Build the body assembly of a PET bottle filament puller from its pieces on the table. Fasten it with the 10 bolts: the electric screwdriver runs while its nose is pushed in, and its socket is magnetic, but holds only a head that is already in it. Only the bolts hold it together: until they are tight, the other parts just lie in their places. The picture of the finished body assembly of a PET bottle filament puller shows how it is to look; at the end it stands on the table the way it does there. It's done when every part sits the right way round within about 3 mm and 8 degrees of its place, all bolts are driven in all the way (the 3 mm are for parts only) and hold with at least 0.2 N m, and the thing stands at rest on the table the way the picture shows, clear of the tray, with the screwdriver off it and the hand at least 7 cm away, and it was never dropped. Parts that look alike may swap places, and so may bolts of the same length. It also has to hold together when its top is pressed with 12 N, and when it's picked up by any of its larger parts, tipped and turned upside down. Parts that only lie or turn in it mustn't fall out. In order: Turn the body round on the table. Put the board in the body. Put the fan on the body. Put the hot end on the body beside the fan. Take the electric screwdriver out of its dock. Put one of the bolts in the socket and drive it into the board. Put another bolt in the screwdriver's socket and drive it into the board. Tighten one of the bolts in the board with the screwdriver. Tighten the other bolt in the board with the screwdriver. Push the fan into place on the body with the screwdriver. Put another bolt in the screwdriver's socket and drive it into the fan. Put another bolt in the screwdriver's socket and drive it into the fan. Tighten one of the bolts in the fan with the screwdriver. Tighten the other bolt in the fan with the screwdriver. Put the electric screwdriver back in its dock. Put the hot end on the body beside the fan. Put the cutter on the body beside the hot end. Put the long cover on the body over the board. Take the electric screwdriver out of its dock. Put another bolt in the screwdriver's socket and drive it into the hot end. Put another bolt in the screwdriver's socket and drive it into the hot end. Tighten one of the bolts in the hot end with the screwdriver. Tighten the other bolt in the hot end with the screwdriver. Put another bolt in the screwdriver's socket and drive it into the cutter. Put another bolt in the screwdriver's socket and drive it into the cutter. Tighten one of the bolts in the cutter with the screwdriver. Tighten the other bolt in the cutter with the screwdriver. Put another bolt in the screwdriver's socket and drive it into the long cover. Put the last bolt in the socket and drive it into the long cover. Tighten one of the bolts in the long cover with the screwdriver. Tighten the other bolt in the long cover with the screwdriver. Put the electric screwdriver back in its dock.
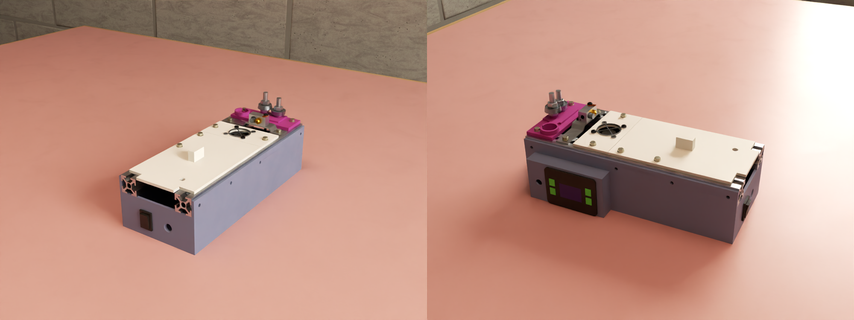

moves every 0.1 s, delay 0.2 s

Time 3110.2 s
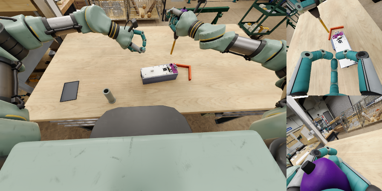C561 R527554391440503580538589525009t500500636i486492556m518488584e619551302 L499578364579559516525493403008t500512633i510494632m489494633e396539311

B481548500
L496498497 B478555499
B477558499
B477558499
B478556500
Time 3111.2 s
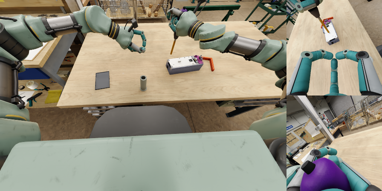C560 R528552392441503581539589525009t500500636i486492556m518488584e622550303 L499577366580558515523493403008t500512633i510494632m489494633e399538315

hold
hold
hold
hold
hold
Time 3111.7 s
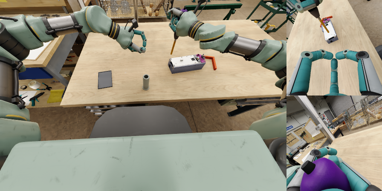C561 R530553391442503581538589524009t500500636i486492556m518488584e619549300 L501577365580559514522493403008t500512633i510494632m489494633e397537314

hold
hold
hold
hold
hold
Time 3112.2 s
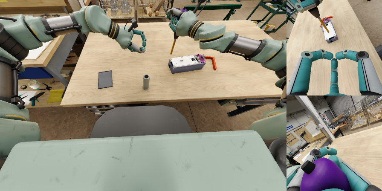C561 R530552391442503581538589524009t500500636i486492556m518488584e620549300 L500576365580559514522493403008t500512633i510494632m489494633e397537314

hold
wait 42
L497499498500500501500
L489499498499500504500
L479498497499500507500
L468498496498500511500
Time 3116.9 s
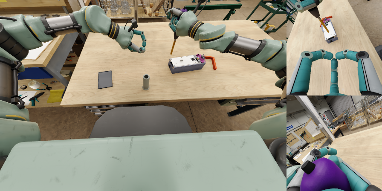C561 R529552391442503581538589524009t500500636i486492556m518488584e620549300 L500576365579559514522493403008t500512633i510494632m489494633e397537314

L459499494497500515500
L452497493496500518500
L447497494496500520500
Rt500503499 L445497494496500520500
L444497495496500521500e496472488
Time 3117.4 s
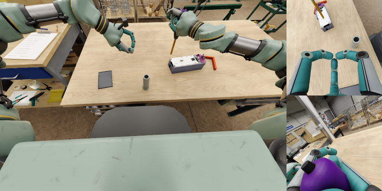C561 R529552391442503581538589524009t500500636i486492556m518488584e620549300 L483577364565575511524494403008t500512633i510494632m489494633e392529310

L445497494496500521500
L446497494496500521500
L446499493496500521500
Rt500501499 L445499493496500520500
L445499494496500520500
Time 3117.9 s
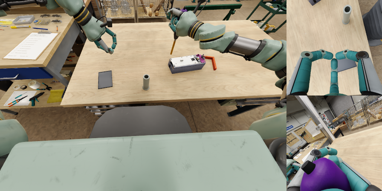C561 R529552391442503581538589524009t500500636i486492556m518488584e620549300 L457577362538592507526496403008t500512633i510494632m489494633e389517304

L447498495496500520500e507480495
L453498496496500518500
L460498497497500516500
L470498498498500512500
L480498499499501508500
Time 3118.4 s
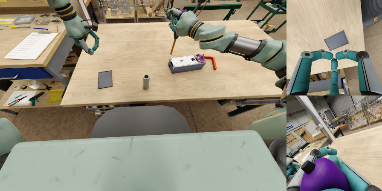C561 R529552391442503581538589524009t500500636i486492556m518488584e620549300 L433577360510599501526499404008t500512633i510494632m489494633e389509300

L490498499499500504500
L496499499500500502500
Rt500501500
hold
hold
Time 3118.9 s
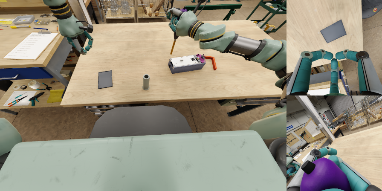C561 R529552391442503581538589524009t500500636i486492556m518488584e620549300 L425577360500600500526500404008t500512633i510494632m489494633e390506299

hold
hold
hold
hold
hold
hold
Ri525521464
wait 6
Rt500502499
hold
hold
hold
hold
hold
R497498496499499499500
R491499490499497499500
R484499483499495499500
R475499474498492498500
R468498468498490498500
R462498463498488498500
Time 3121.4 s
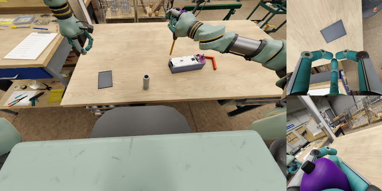C561 R526553387439504579538589525009t500499637i486492556m518488584e620548301 L425577360500600500526500404008t500512633i510494632m489494633e390506299

R460499461498487498500
R459498459498486499500
R458498458499486500500
R458500458500486500500
R458500459501486501500
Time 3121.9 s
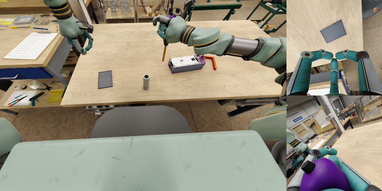C561 R510552373426507567535589530009t500499637i486492556m518488584e617546303 L425577360500600500526500404008t500512633i510494632m489494633e390506299

R459500461501487501500
R463502466501488502500t500502498
R472508473501491501500
R483516482500494501500
R493523490
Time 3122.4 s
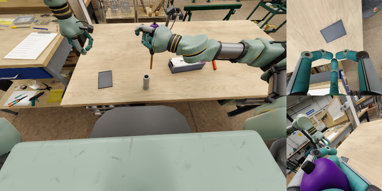C561 R490553355414504551526589537009t500500636i486492556m518488584e610549310 L425577360500600500526500404008t500512633i510494632m489494633e390506299

R498528495
R500530498t500502500
R500531498
R500531498
R501531498501500499500
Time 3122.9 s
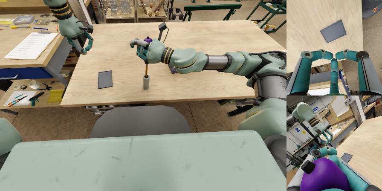C561 R486564350411503546523589539009t500500635i486492556m518488584e607561311 L426577360500600500526500404008t500512633i510494632m489494633e390506299

R501531498
R501529498t500501499i526521465
R501523499
R501518500
R501514500i525520463
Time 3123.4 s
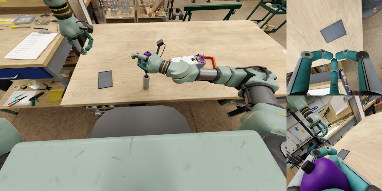C561 R486579350411502546523589540009t500500636i486492556m518488584e607574307 L426577360500600500526500404008t500512633i510494632m489494633e390506299

R500511499i526521465
R500505499i525520463
hold
Ri526521465
hold
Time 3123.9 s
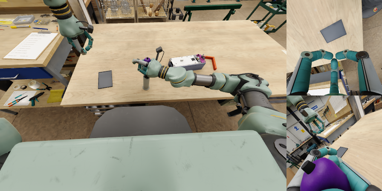C561 R486586350411502546523589540009t500500636i486492556m518488584e606580305 L426577360500600500526500404008t500512633i510494632m489494633e390506299

Rt500502500
hold
Ri525520463
Ri526521465
Ri525520463
hold
Ri526521465
R500500499
R500501498
R500502498i525520463
R500502498i526521465
R501503498i525520463
R500498499i526521465
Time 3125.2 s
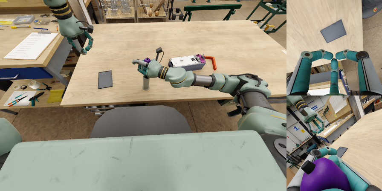C561 R486586350411502546523589540009t500500637i487492556m518488584e606581304 L426577360500600500526500404008t500512633i510494632m489494633e390506299

Ri525520463
Ri526521465
Ri525520463
hold
Ri526521465
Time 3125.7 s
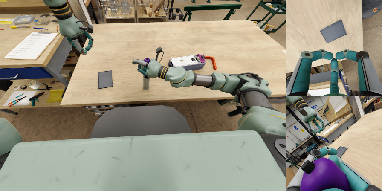C561 R486586350411503546523589539009t500500637i487492556m518488584e606580305 L426577360500600500526500404008t500512633i510494632m489494633e390506299

Ri527521465
Ri525520463
Ri526521465
Ri525520463
Ri526521465
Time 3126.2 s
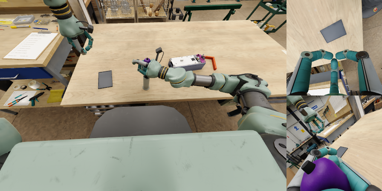C561 R486586350411502546523589539009t500500637i487492556m518488584e606581305 L426577360500600500526500404008t500512633i510494632m489494633e390506299

R501499499500500500500t500499500i509507471m487509439
Rt500488506i498500484m497503453
Rt500469513i484490524m512494491
R500498499t500441513i506501573m495504541
Rt500441506i558530595m447530566
Rt500453497i599557573m412551549
Rt500475495i596557534m422544520
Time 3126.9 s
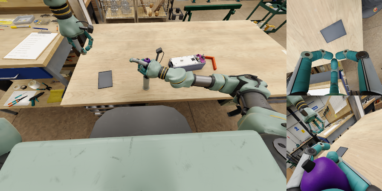C561 R486586350411502546522589539045t500468650i473483573m522484600e606582304 L426577360500600500526500404008t500512633i510494632m489494633e390506299

Rt500487496i555537498m444533494
Rm474517492
Rm490506496
Rm500501500
Rm502499501
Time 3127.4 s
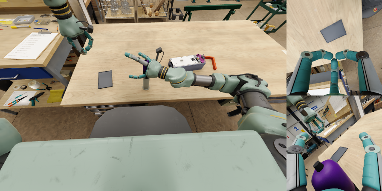C561 R486586350411502546523589539142t500419647i570540647m429541647e606581305 L426577360500600500526500404008t500512633i510494632m489494633e390506299

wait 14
R501499498 Lt500502500i502499500m498499500
R506498496 Lt500511500i510494500m491495500
R513498492 Lt500519500i517490500m484491500
R521498488 Lt500520505i522487509m478487509
R527498485 Lt500519512i518490512m482490512
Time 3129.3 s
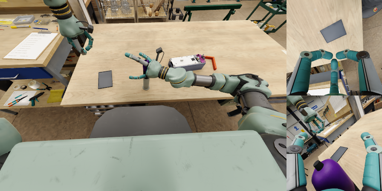C561 R487586350411503546523589539142t500418646i571541646m429541646e607581304 L426577360500600500526500404014t500515633i513493632m487493632e390506299

R536497481 Lt500514512i513493511m487493511
R543495477 Lt500508507
R546496475 Li502499502
R544497476
R535499481
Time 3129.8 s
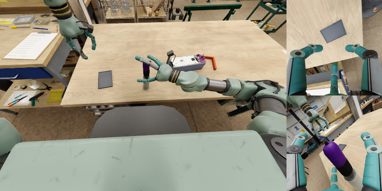C561 R502585342411503546523589539142t500418646i571541646m429541646e622578288 L426577360500600500526500404070t500542645i537479645m463479645e390506299

R525499487
R513499493
hold
hold
hold
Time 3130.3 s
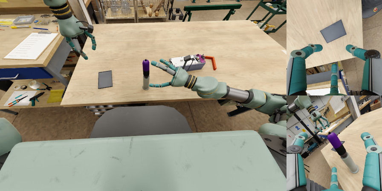C560 R515585335411503546523589539142t500418646i571541646m429541646e629577276 L425577360500600500526500404070t500543645i537479645m463479645e390506300

hold
hold
hold
hold
hold
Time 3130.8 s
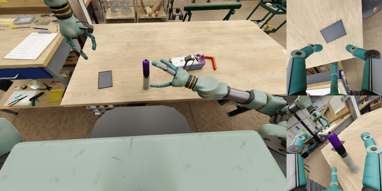C560 R515585335411503546523589539142t500418646i571541646m429541646e630577276 L426577360500600500526500404070t500543645i537479645m463479645e390506300

hold
hold
hold
hold
hold
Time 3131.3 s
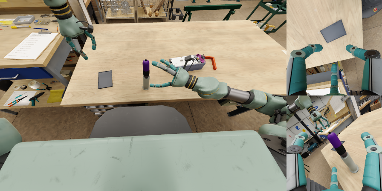C560 R515585335411502546523589539142t500418646i571541646m429541646e629578276 L425577360500600500526500404070t500543645i537479645m463479645e390506300

done
